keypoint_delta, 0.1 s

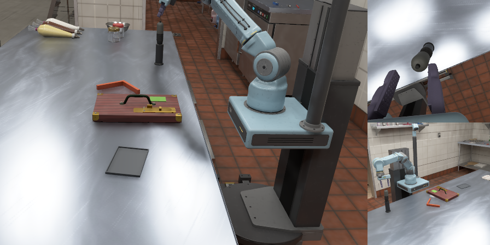R -89 329 1945, -34 94 6, 16 0 99, 46. Base. Camera 586, 3 43 90, 100 -7 0

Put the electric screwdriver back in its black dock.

done
